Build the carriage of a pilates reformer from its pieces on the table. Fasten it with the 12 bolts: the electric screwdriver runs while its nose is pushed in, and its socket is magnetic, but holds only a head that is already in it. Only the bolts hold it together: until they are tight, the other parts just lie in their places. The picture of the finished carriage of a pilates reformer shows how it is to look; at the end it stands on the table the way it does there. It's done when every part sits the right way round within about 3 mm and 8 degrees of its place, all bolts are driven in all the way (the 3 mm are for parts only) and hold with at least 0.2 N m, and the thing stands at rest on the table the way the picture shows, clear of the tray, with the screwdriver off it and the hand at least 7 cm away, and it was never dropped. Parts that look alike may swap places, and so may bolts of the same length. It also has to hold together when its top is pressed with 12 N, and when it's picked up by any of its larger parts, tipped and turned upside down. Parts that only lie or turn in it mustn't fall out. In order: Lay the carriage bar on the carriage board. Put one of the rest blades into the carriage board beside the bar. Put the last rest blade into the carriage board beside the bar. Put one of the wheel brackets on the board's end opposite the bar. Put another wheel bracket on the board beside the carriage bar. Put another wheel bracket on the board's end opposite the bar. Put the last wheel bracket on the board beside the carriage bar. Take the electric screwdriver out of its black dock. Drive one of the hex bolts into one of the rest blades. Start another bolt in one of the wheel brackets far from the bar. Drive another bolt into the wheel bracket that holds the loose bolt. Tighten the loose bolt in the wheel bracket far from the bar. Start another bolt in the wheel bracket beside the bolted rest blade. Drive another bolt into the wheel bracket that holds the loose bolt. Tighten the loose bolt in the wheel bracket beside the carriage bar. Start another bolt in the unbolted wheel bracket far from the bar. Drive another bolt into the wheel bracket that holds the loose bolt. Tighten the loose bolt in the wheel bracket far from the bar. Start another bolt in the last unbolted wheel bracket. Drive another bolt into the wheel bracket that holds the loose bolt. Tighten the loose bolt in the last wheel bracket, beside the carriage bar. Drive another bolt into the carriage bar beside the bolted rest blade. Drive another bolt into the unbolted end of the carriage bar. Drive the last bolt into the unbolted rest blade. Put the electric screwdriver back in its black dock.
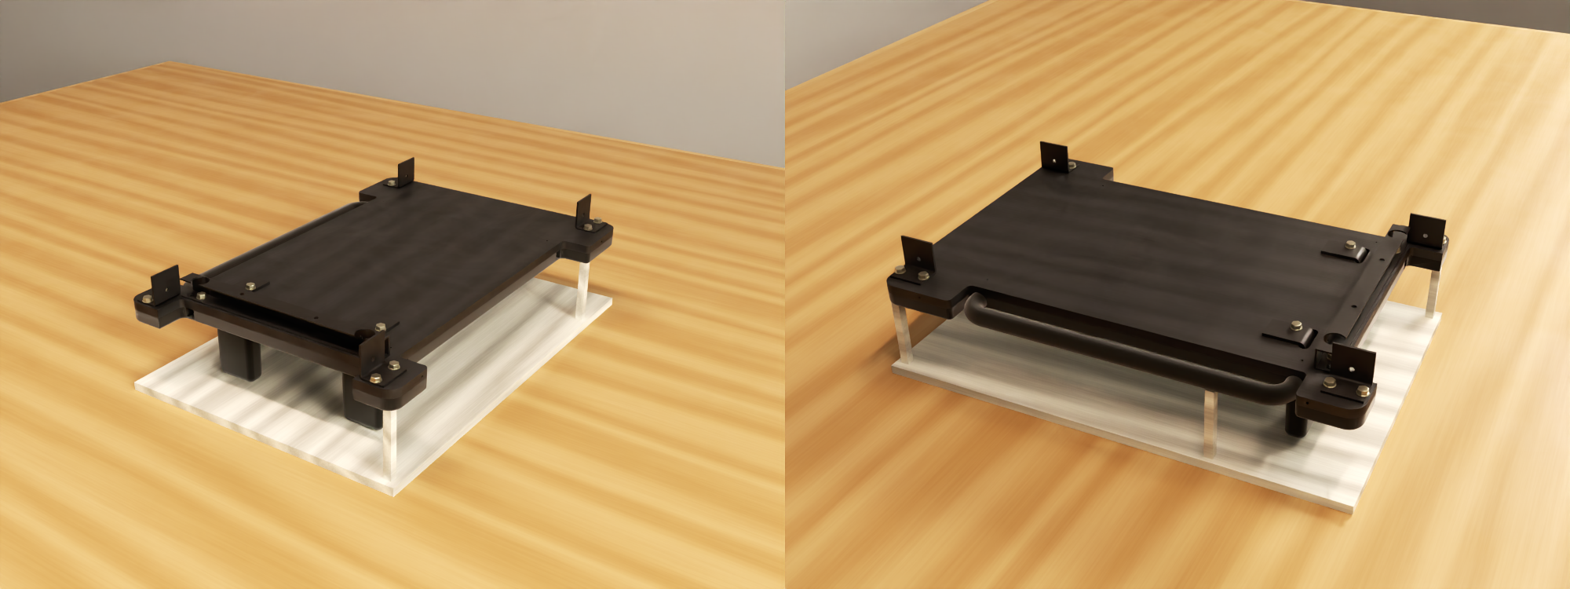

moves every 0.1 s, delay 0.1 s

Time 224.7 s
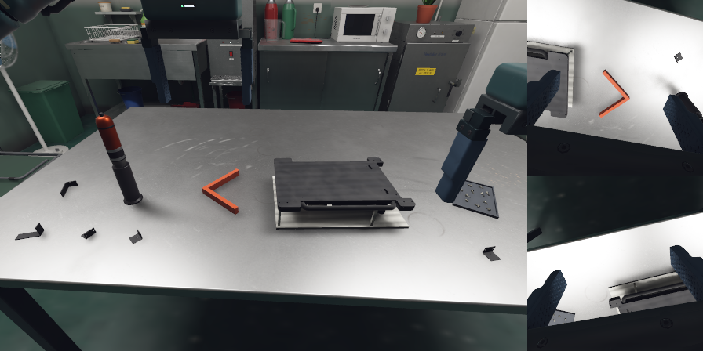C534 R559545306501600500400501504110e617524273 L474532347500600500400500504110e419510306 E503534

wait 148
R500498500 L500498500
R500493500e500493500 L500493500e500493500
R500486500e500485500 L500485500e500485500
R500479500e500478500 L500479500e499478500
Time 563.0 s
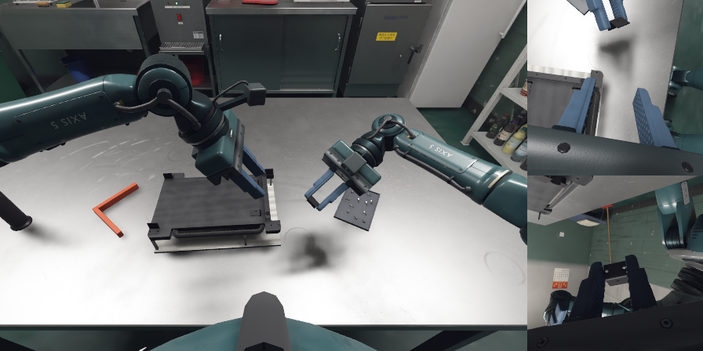C544 R516600337423538448562526426023e591570299 L492582333556583508512502401041e394549301 E500544

R474483511467513498500e482501510 L495484515488473485500
R475484510468511498500 L497486514488475486500
R480486508474508499500 L505497513491481489500
R486491506481505500500 L514510510495490494500
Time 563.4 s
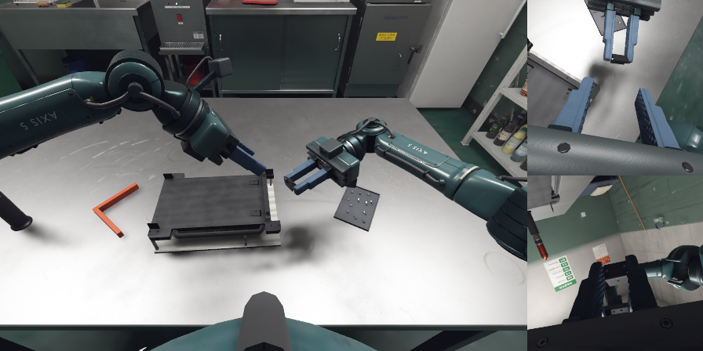C544 R506593341416517449550487414023e584571303 L492577339567572517544480413045e389550297 E500544

R493495504490503500500 L517515507498496497500
L514514505
R500500499500500500500 L507508502
R500500500 L502503501
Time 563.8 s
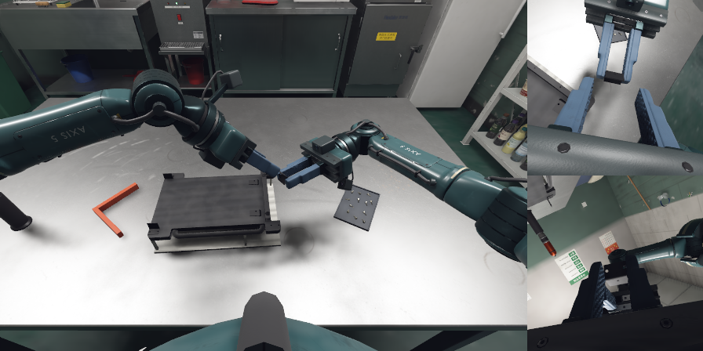C544 R504592342414512450547479415023e582572303 L498582341568571518547477415045e393553300 E500544

R500500500
R500500500500500500500
hold
hold
R500500500
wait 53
L502502500500500500497
L506506501
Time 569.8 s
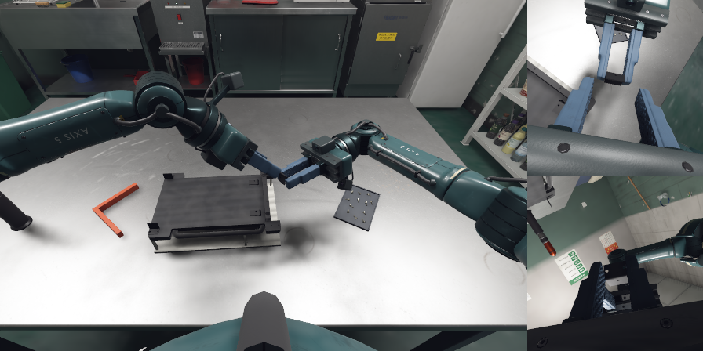C544 R504592342414512450547478415023e582572303 L498582341568571518547477415045e393553300 E500544

L508510502500500501497
L508509502
L507507501500499500497
L507507501
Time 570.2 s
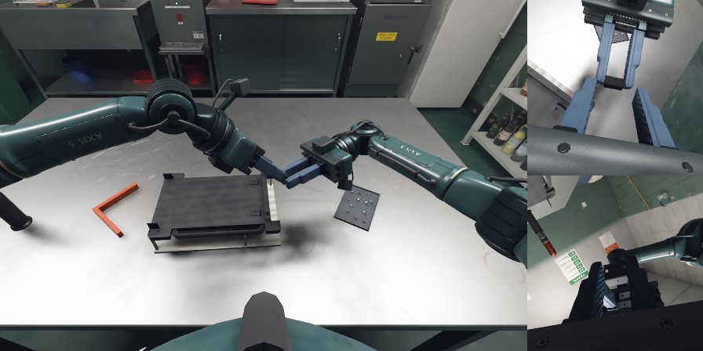C544 R503592342414512450547478415023e582572303 L501586342567572518547478415036e396555301 E500544

L506506502500500500497
hold
L501501500
L500500500500500500497
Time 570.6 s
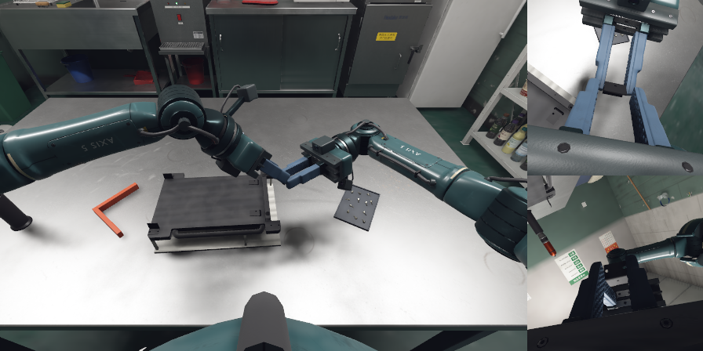C544 R503592342414512450547478415023e582572303 L503588342567572518547477415033e397556302 E500544

hold
L500500500500500500497
hold
L500500500500500500497
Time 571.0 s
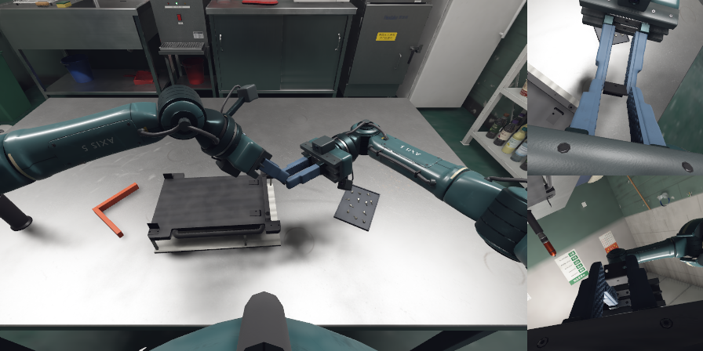C544 R504592342414512450547478415023e582572303 L503588342567572518547477415027e398556302 E500544

hold
L500500500500500500497
hold
L500500500500500500497
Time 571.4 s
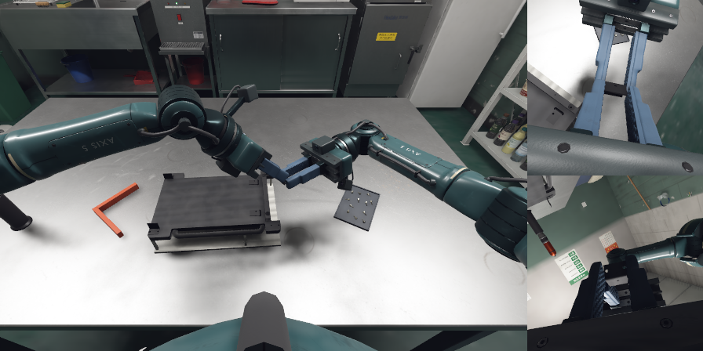C544 R504592342414512450547478415023e582572303 L503588342567572518547477415022e398556302 E500544

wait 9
R500500500500500500509
hold
hold
hold
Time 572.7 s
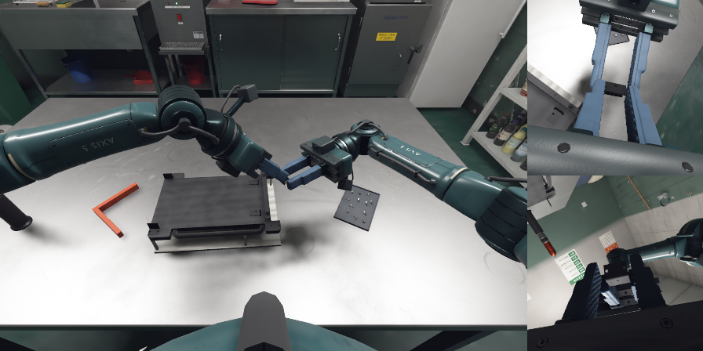C544 R504592342414512450547478415032e582572303 L503588342567572518547477415022e398556302 E500544

hold
R506499503
R514498508
R519498511
R518497510
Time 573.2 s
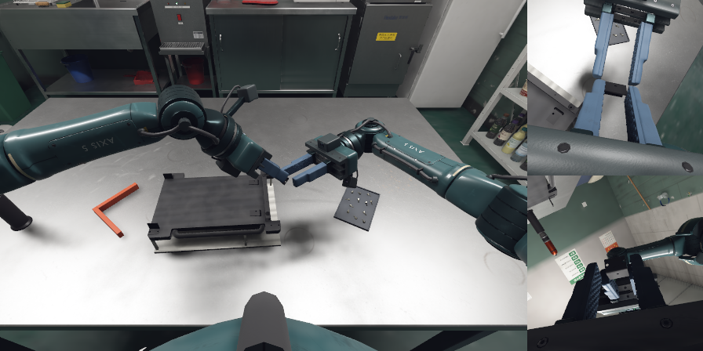C544 R508591344414512450547478415032e582571304 L503588342567572518547477415022e398556302 E500544

R512497507
R505499502
hold
hold
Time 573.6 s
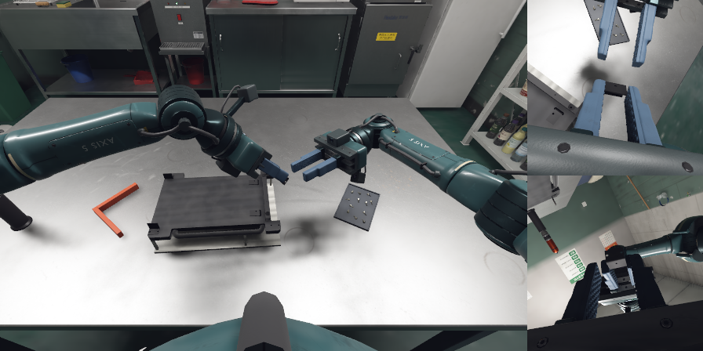C544 R512590346414512450547478415032e581570304 L503588342567572518547477415022e398556302 E500544

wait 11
R501500501 L500500500499499500500
R507499503502499500500 L500504500495495503500
R514499504506498500504 L500510500490491507500
R518502498516495500500 L500515500484485511500
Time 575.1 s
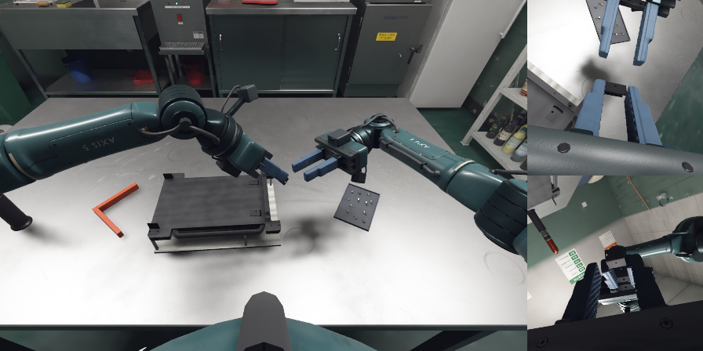C544 R513590347415512449548479415032e581569305 L503589342566573518550475417022e398555303 E500544

R519505491527491501500 L499518500480480514500
R519507487532488501500 L499520500480476516500
R518508487533486501500 L499520499482475517500
R518508487533485502500 L499519499484474518500
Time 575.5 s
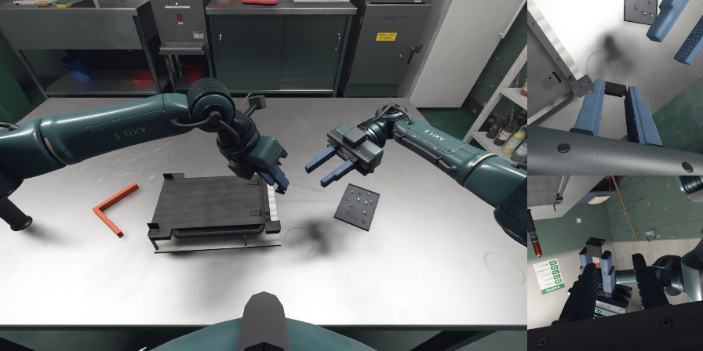C544 R521592344421529447558509419036e587566303 L502596342546588512576468443022e408552308 E500544

R519507488533483502500 L499518499486473519500
R518506488532482501500 L499517499489472519500
R517506488531481501500 L498518499491473519500
R517507489530480501500 L498521500494479515500
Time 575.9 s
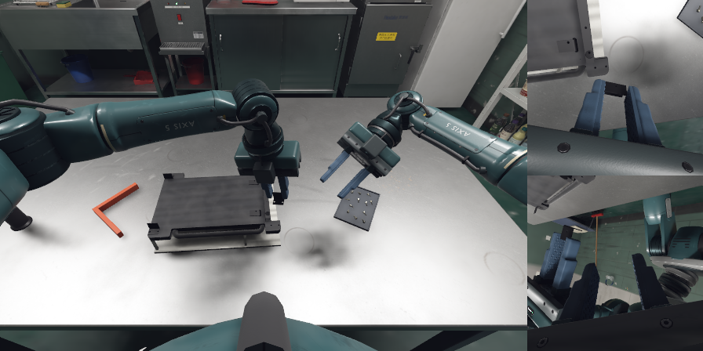C544 R530596339434556450575548455036e598562297 L502605341513599503599487489022e426548314 E500544

R518507490529479501500 L498524500497486510500
R518506490528478500500 L498524499499493505500
R518505490527477499504 L499519499
R519505490527476499500 L500511500
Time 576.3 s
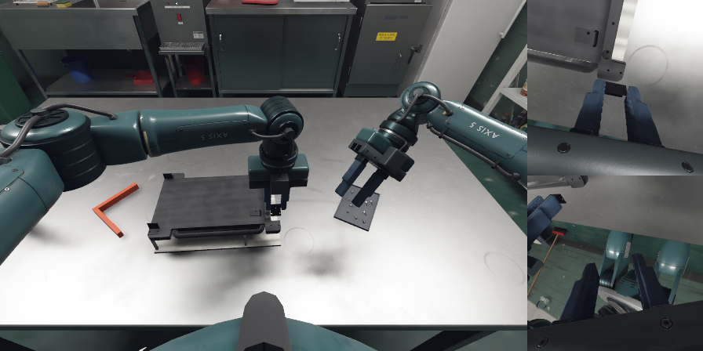C544 R536598335447573458581558498036e604560293 L501614341500600500600500508022e432551314 E500544

R518504490526475498500
R518504491525474497500
R518504492524473497500
R518504492523473496500
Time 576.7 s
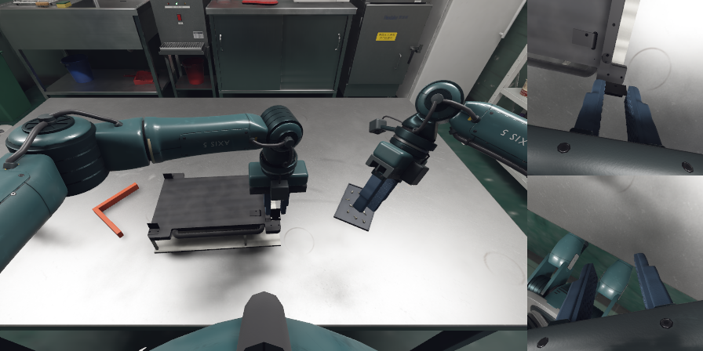C544 R545600331464590476571543555040e613557284 L501616341500600500600500507022e432552314 E500544

R517503493522473495500 L500500500
R516503493521472494500
R515503493520473493500
R512503494515478494500
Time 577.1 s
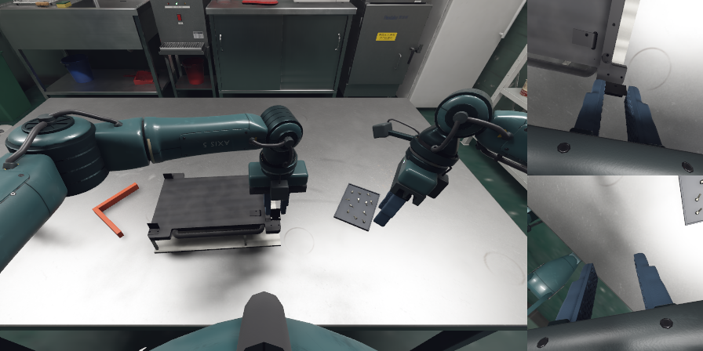C544 R553602328478597495542514589040e619555276 L501616341500600500600500507022e432552314 E500544

R509502496510484496500
R505502498505492498500
R502501499502498499500
hold
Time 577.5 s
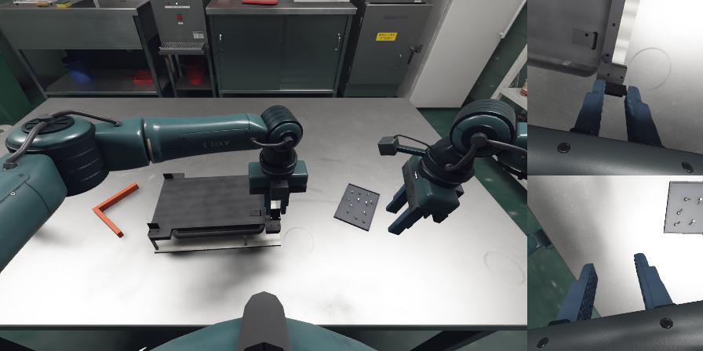C544 R556602326483598505524500597040e621554273 L501616341500600500600500507022e432552314 E500544

hold
hold
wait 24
L500501500
L500504501
